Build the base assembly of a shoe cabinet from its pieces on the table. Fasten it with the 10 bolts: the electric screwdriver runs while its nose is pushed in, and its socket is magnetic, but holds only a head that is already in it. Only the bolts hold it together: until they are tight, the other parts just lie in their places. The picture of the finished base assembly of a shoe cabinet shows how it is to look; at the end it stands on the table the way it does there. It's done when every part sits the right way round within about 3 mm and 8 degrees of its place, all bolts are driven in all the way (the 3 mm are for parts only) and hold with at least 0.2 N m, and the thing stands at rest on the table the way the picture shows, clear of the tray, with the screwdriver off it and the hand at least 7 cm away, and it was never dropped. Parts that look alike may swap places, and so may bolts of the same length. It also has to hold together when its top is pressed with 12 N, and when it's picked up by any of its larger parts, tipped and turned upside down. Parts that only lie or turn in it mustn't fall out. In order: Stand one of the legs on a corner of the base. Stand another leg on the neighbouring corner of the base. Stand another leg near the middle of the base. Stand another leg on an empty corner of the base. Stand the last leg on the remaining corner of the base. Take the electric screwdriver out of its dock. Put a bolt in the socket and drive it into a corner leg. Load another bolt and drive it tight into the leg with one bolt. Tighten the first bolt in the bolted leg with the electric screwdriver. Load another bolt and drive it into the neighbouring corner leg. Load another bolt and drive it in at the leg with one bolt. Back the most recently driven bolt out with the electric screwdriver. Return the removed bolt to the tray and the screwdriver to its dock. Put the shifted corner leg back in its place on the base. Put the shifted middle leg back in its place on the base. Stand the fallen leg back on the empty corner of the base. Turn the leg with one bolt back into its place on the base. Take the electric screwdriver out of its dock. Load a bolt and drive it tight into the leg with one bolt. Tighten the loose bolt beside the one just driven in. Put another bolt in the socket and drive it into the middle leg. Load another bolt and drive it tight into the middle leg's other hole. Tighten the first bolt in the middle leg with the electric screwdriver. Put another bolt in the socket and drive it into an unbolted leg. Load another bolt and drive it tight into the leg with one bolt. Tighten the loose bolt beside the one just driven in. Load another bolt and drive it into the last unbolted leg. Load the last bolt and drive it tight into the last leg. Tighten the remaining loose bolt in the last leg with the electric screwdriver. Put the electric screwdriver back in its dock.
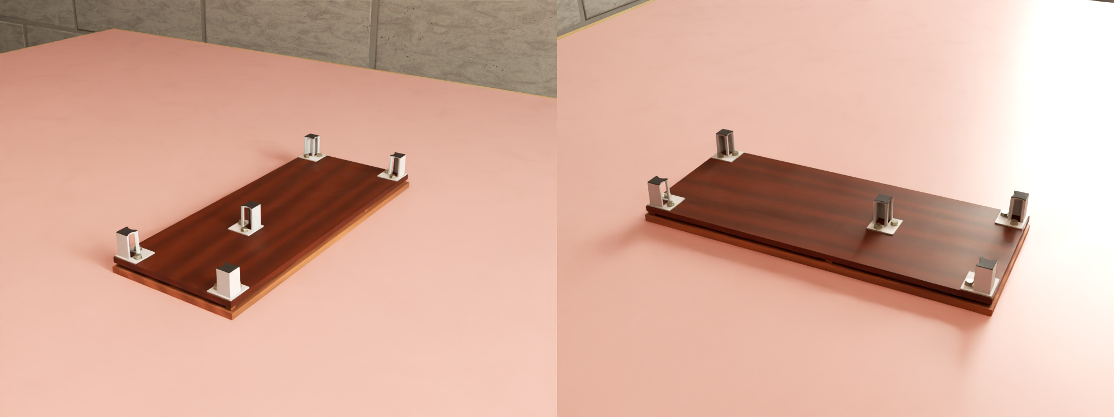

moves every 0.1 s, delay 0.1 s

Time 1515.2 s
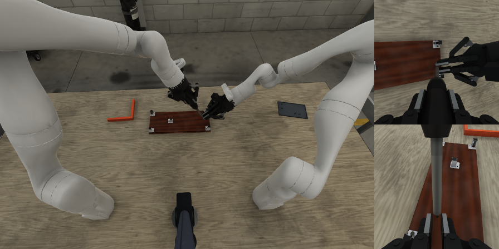C557 R520680383426565483477500597021e626572366 L502646379541590513591459498028e425529321

hold
hold
hold
R501499501 L499497500
R503498501 L498495500
R504497502 L493493502499500502500
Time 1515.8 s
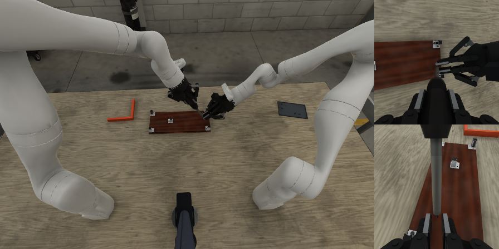C557 R521679383426565483477500597013e626572366 L502645379541590513591459498028e425529321

R502497501 L486492504498499506500
R492497500 L476493509497498511500
R480499498500500501500 L466496513496498516500
R466502495 L460502517495497520500
R458505493499500502500 L460506517495496521500
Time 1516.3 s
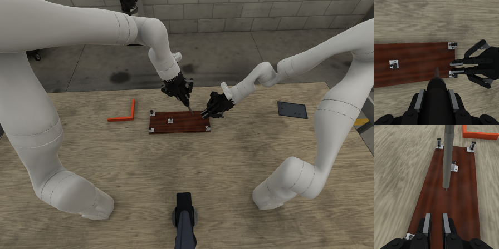C557 R518678383425564483477499597013e625571367 L492642382527596510596473501028e427529320

R457508493 L468510513496497517500
R465514496500500501500 L478511509497498512500
R475516498 L488511504498499507500
R486518498e492519513 L495509502
R494517499
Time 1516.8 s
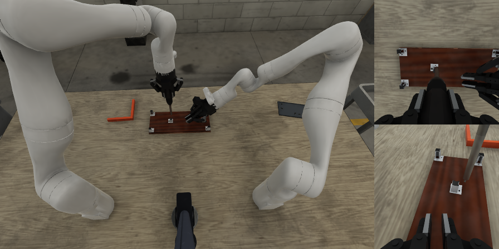C557 R498684381424563481476500597013e614580378 L477647388501600504600499507028e435534328

R498514500 L500502500
R500510501
R501506501
hold
hold
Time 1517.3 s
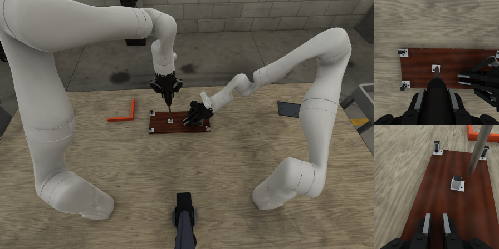C557 R497690381424562482477500597013e614586381 L477648389501600504600499507028e436534328

hold
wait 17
R500503500500500500500
hold
hold
hold
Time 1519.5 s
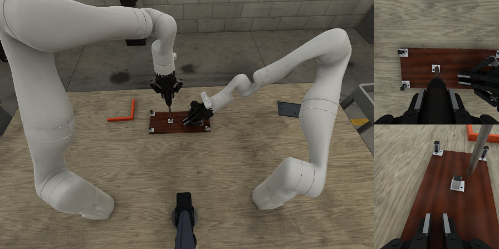C557 R497690381424562482476499597013e614587381 L477648388501600504600499507028e436534328

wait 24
L500500500
L500501500
L501504499
L501507499
L501508498
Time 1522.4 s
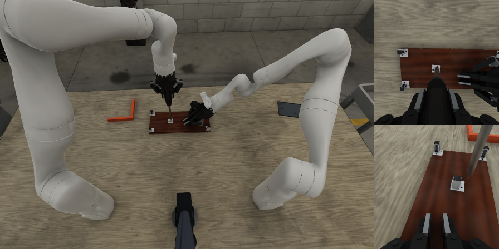C557 R497690381424562482476499597013e614587381 L477649388501600504600499507028e436535329

L500508498
L500507498
L500506499
hold
L501501500
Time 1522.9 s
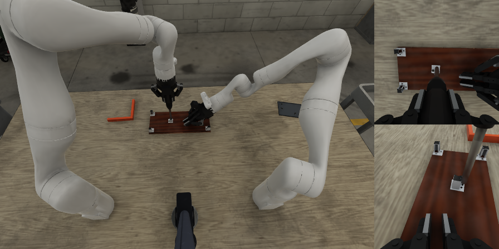C557 R497690381424562482476499597013e614587381 L477654388501600504600499507028e437535330

L501501500
L500502500
L500502500
hold
L499500499
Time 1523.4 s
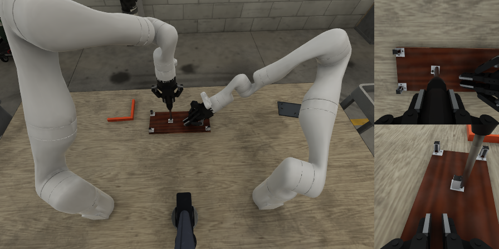C557 R497690381424562482476499597013e614587381 L478655388501600504600499507028e437536330

hold
L500499499
hold
hold
L501500500
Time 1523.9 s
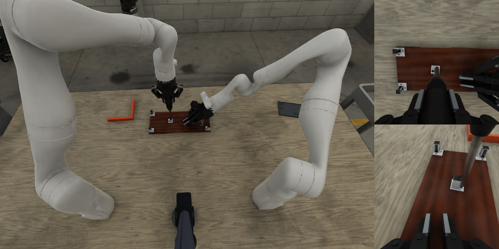C557 R497690381424562482476499597013e614587381 L478655387501600504600499507028e437536330

L501500501
L500499501
hold
L499499500
L499500500
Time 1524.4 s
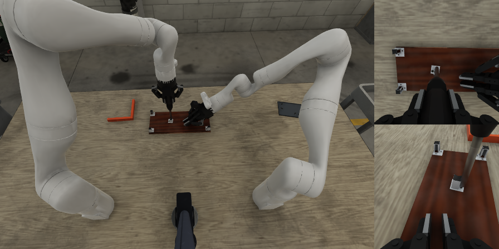C557 R497690381424562482476499597013e614587381 L478655387501600504600499507028e437536330

L499501500
L500501500
L500501500
hold
hold
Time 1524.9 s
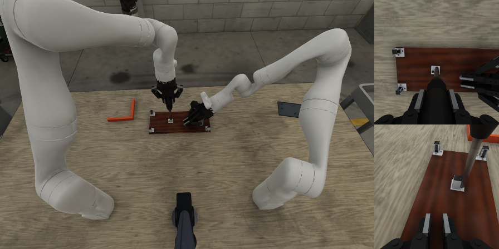C557 R497690381424562482476499597013e614587381 L477656387501600504600499507028e437536330

hold
hold
hold
hold
hold
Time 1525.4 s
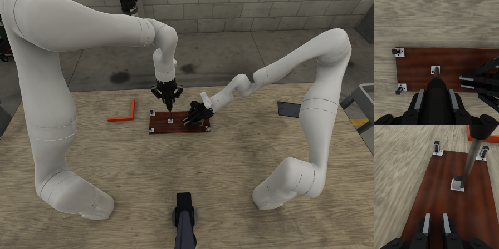C557 R497690381424562482476499597013e614587381 L477656388501600504600499507028e437536330

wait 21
L500501500
L500504499
L499505499
L499506499
L499506499
hold
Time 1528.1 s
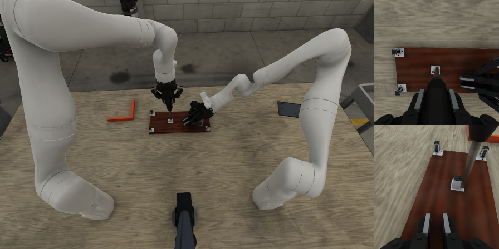C557 R497690381424562482476499597013e614587381 L477656387501600504600499507028e437536330

hold
hold
L499504498
L500504498
hold
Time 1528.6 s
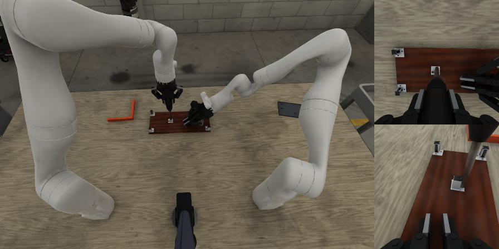C557 R497690381424562482476499597013e614587381 L477657387501600504600499507028e437536330

L501505499
hold
L500505500
hold
hold
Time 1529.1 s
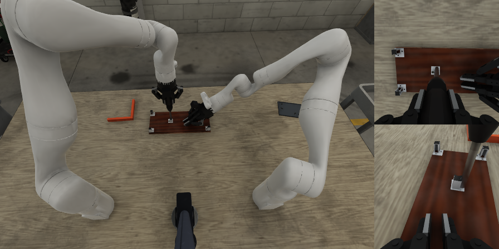C557 R497690381424562482476499597013e614587381 L477657387500600504600499507028e438536331

L499504499
hold
L499502499
L500499500
L501499501
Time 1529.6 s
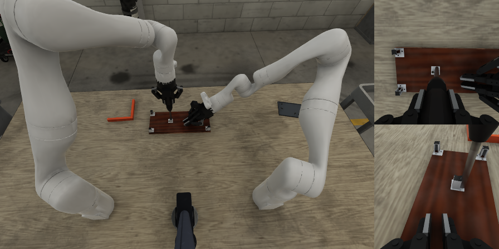C557 R497690381424562482476499597013e614587381 L477656387501600504600499507028e437536330

hold
hold
hold
hold
hold
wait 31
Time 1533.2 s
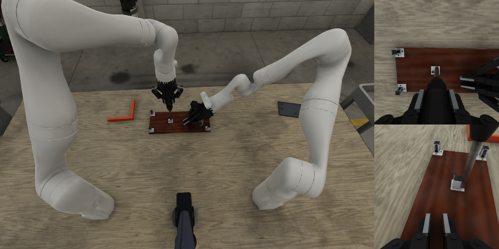C557 R497690381424562482476499597013e614587381 L478656388500600503600500507028e438536331

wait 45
L500500500
L500501499
L499504498
L499505498
L499506499
hold
hold
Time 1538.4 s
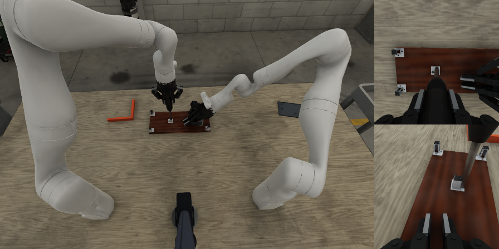C557 R497690381424562482476499597013e614587381 L477657387501600504600499507028e437536330

hold
hold
L499505499
hold
hold
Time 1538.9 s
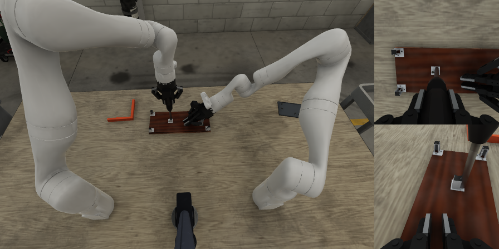C557 R497690381424562482476499597013e614587381 L477657387501600504600499507028e437536331

hold
L500505500
hold
hold
hold
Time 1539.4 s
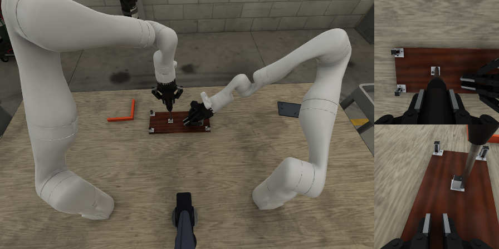C557 R497690381424562482476499597013e614587381 L477657388501600504600499507028e438536331

L499505499
hold
hold
hold
hold
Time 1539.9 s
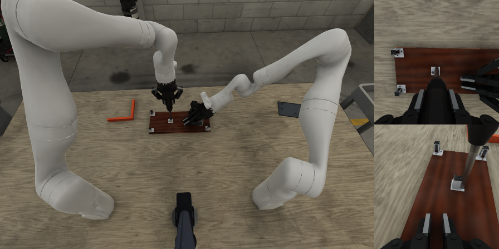C557 R497690381424562482476499597013e614587381 L477657387501600504600499507028e437536331

hold
hold
hold
L500504499
hold
hold
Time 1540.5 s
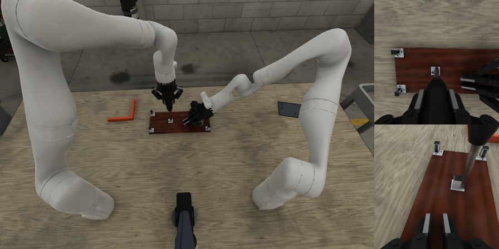C557 R497690381424562482476499597013e614587381 L477657388501600504600499507028e437536331

hold
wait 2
L500502500
L500499501
L500499501
L500500501
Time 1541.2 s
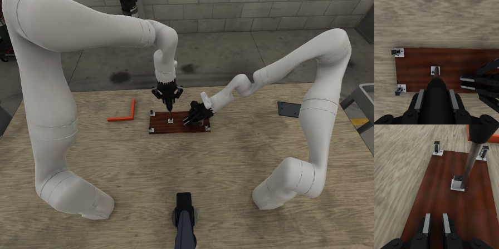C557 R497690381424562482476499597013e614587381 L477657388500600503600499507028e438536331

hold
hold
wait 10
L500499500
L500498500
L500496500
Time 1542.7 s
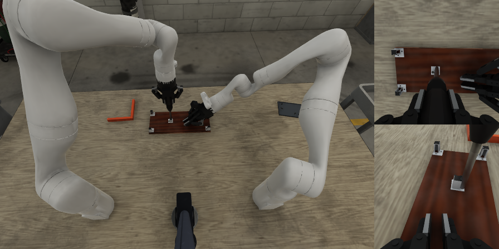C557 R497690381424562482476499597013e614587381 L477657388500600503600499507028e438536331

L500494500
L500491501
L500490502
L499491501
L499490501
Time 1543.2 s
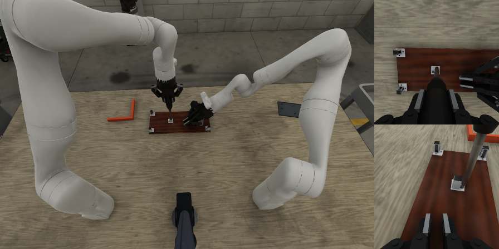C557 R497690381424562482476499597013e614587381 L477654388501600504600499507028e437536330

L497490499
L495491496
L494492494
L494494493
L495496494
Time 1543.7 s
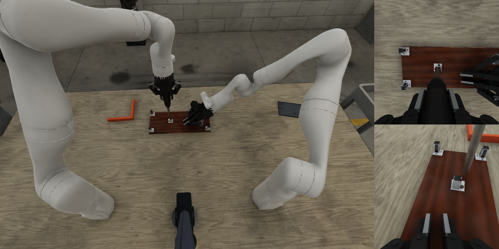C557 R497690381424562482476499597013e614587381 L475650387501600504600499507028e435534327

L496498495
hold
hold
L500499500
hold
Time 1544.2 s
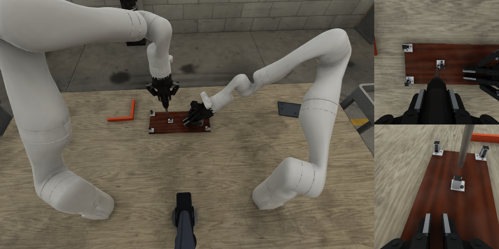C557 R497690381424562482476499597013e614587381 L474649385501600504600499507028e433532325

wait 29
L500501500
L500503500
L500505500
L501506500
L502507500
L502508500
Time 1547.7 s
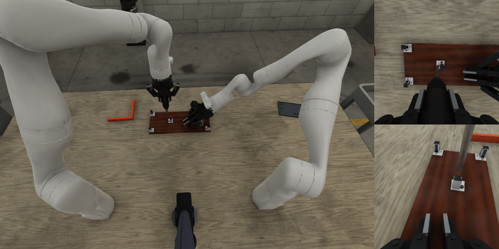C557 R497690381424562482476499597013e614587381 L474651385501600504600499507028e434533326

L501507500
L500505500
L500503500
L500501500
L500501500
